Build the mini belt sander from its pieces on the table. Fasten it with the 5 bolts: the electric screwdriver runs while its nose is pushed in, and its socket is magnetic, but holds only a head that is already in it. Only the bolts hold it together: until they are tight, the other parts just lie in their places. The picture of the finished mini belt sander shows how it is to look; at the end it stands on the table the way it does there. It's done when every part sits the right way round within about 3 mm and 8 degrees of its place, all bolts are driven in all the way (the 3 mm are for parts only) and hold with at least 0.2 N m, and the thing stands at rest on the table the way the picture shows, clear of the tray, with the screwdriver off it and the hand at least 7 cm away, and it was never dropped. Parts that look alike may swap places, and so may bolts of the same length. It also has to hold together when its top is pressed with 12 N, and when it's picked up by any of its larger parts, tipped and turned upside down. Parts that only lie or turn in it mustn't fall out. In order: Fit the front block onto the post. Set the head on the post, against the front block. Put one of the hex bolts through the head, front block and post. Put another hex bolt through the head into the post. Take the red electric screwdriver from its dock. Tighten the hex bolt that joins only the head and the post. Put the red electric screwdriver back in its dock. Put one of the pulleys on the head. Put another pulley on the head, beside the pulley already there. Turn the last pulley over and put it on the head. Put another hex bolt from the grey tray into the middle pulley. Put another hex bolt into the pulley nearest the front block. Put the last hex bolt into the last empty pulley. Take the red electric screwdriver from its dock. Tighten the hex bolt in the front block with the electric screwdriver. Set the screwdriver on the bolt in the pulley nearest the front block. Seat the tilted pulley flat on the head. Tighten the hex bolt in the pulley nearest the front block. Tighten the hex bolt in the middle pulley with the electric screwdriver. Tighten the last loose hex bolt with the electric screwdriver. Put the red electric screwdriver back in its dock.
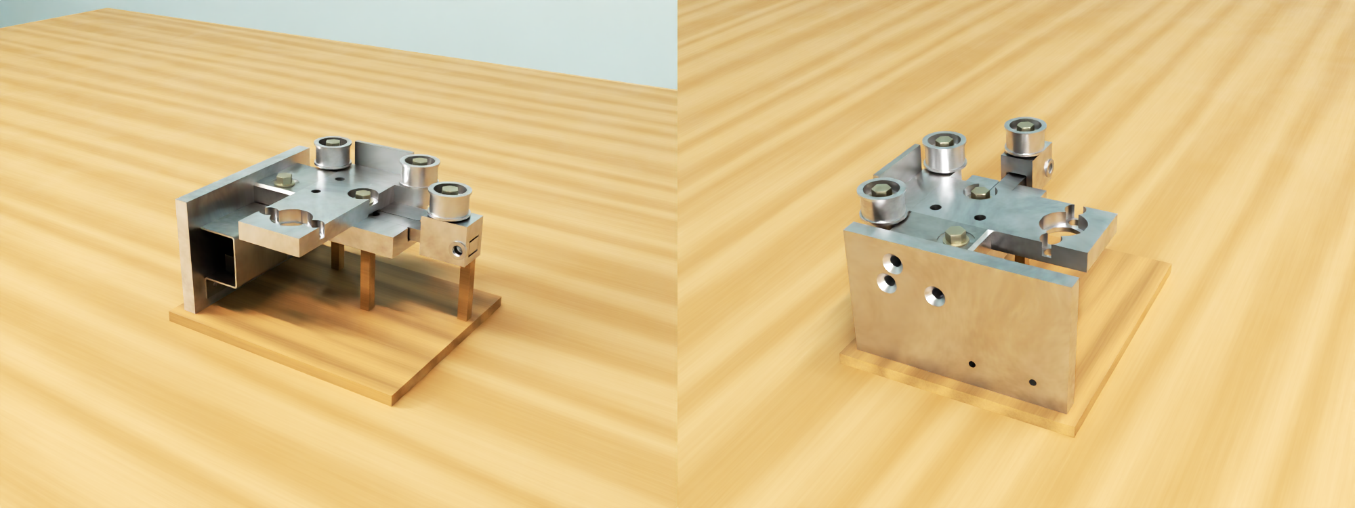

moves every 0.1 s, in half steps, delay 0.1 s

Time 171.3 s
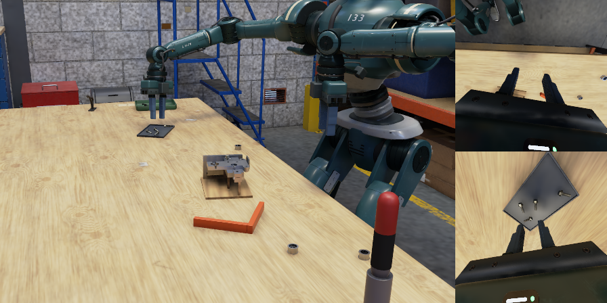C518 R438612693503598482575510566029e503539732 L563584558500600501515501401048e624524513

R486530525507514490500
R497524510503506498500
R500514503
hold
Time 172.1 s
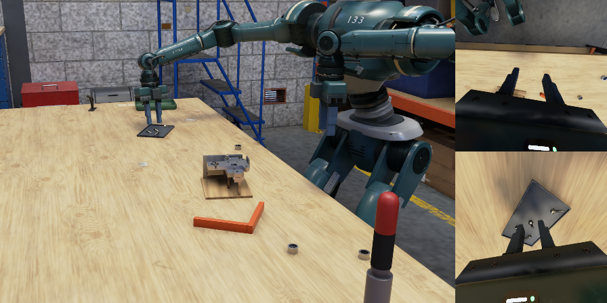C518 R436618698508599485581502558029e500541729 L563584558500600501515501401048e624525513

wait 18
R500502500500500500496
R498512501
R498522501
R498526501
R498522501
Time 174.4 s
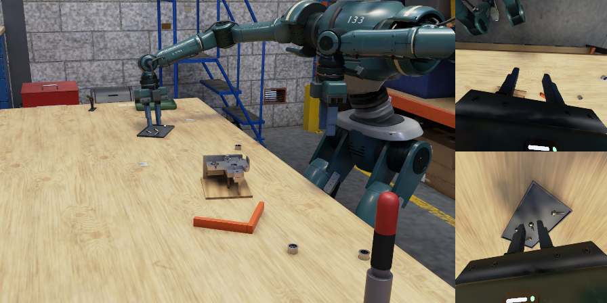C518 R436620698508599485581502558025e500542728 L563584558500600501515501401048e624525513

R498516501
R500512500500498500500
R500506500500498500503
hold
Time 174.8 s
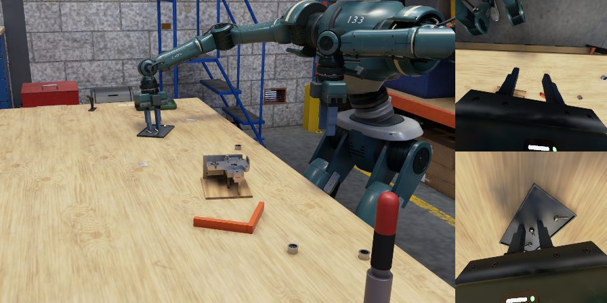C518 R436624698508599485581502559025e499544727 L563584558500600501515501401048e624525513

hold
R501504502500500500496
hold
hold
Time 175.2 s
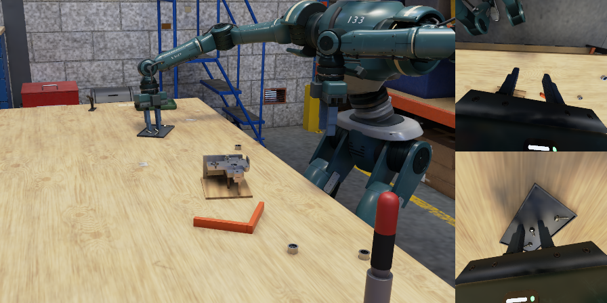C518 R436624698508599485581502559024e499544726 L563584558500600501515501401048e624525513

R499504498500500500496
hold
R499504498500500500496
hold
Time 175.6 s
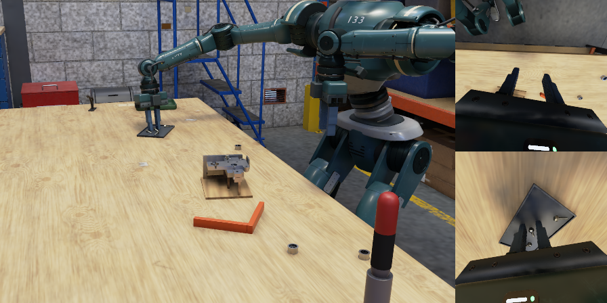C518 R436624698508599485581502559020e499544726 L563584558500600501515501401048e624525513

R499504498500500500496
hold
R499504498500500500497
hold
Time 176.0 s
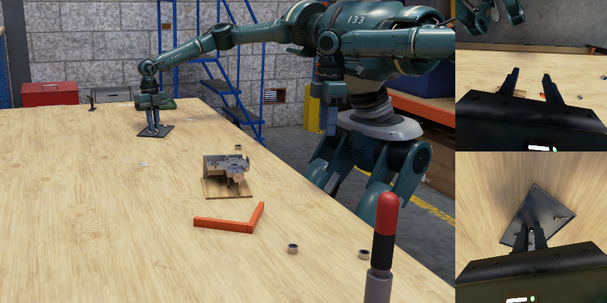C518 R436624698508599485581502559012e499544726 L563584558500600501515501401048e624525513

R500504500500500500497
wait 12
R500500500
R500488500
R498470501
R498450501
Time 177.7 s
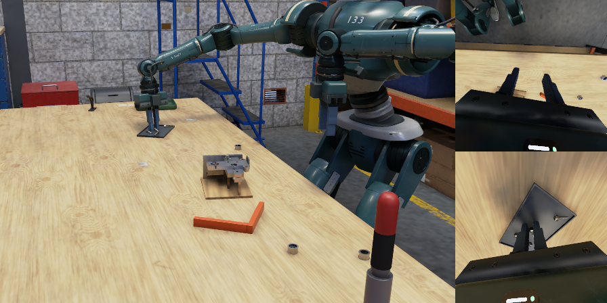C518 R436623698509599486581502559011e499543726 L563584558500600501515501401048e624525513

R498442501
R498452501
R500468500
R502486499
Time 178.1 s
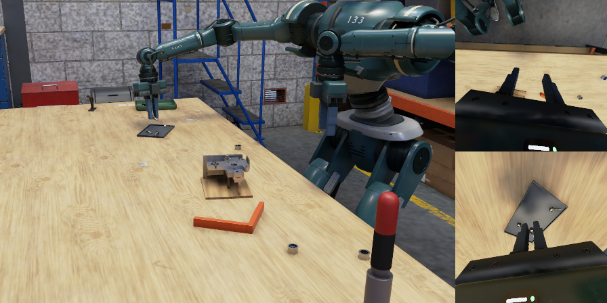C518 R436612698508599486581502559011e501539729 L563584558500600501515501401048e624525513

hold
hold
hold
R500500500
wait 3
B500502498
B501507495
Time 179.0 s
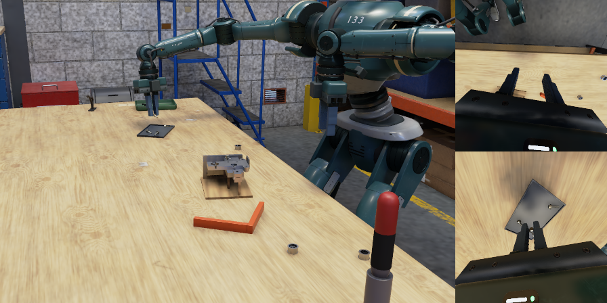C518 R436611698508599485581502559011e501539729 L563584558500600501515501401048e624525513

B502513489
B503519484
B504524480
B505529476
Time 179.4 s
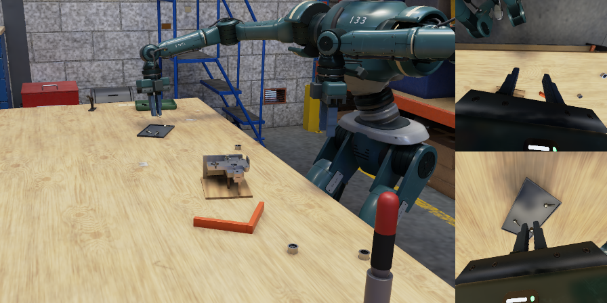C518 R439611699508599485582502557011e505539728 L562584555500600501512501401048e622525509

B506532473
B507535471
B507536470
B506537469
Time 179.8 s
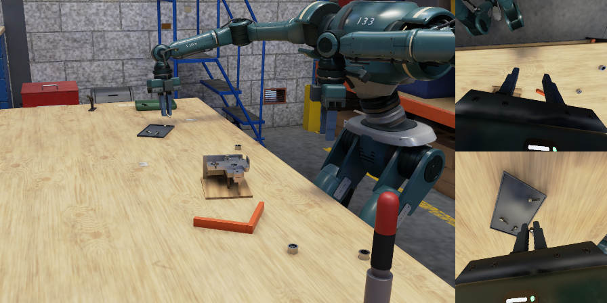C518 R450611699507599485587502549011e520539722 L560584545501600501503501400048e615525492

B506536469
B506534471
B506531473
B505528476
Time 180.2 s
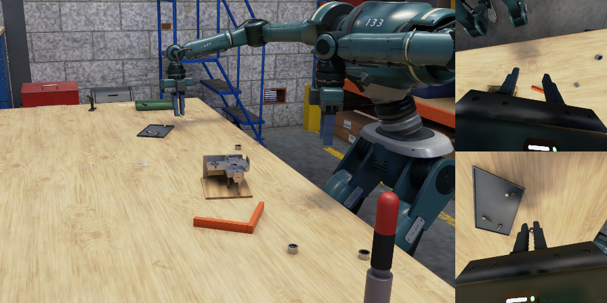C518 R460611699505599484591502542011e530539717 L558584536501600501496501400048e610525481

B504524480
B503518485
B502512490
B501506495
